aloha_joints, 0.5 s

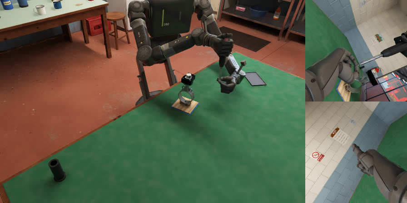R joints 64 6 -55 92 -20 -52 152, 638 99 380, 58 81 12, 81 -58 4, 0, tips 66 95 80, 22 38 67, 5 35 63, -11 34 63, -29 46 73. L joints 40 20 -31 62 140 -44 -6, 608 58 150, -10 -97 23, -99 10 1, 0, tips 18 -40 106, 19 -53 108, 6 -44 68, -10 -41 60, -22 -40 55. Torso joints 248. Base. Camera 1429 -578 835, -73 24 -64, 31 95 0
[0.700, 0.345, -0.540, 1.088, 2.440, -0.769, -0.100, 0.00, 0.018, -0.040, 0.106, 0.019, -0.053, 0.108, 0.006, -0.044, 0.068, -0.010, -0.041, 0.060, -0.022, -0.040, 0.055, 1.119, 0.111, -0.962, 1.610, -0.343, -0.914, 2.659, 0.00, 0.066, 0.095, 0.080, 0.022, 0.038, 0.067, 0.005, 0.035, 0.063, -0.011, 0.034, 0.063, -0.029, 0.046, 0.073, 0.248, 0.000, 0.000, 0.000]

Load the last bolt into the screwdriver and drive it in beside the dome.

[0.700, 0.346, -0.540, 1.091, 2.440, -0.768, -0.099, 0.00, 0.018, -0.042, 0.105, 0.019, -0.051, 0.107, 0.006, -0.044, 0.068, -0.010, -0.041, 0.061, -0.021, -0.040, 0.054, 1.160, 0.034, -0.986, 1.536, -0.384, -1.064, 2.627, 0.00, 0.064, 0.096, 0.080, 0.022, 0.041, 0.064, 0.005, 0.038, 0.059, -0.012, 0.037, 0.060, -0.029, 0.046, 0.072, 0.248, 0.000, 0.000, 0.000]
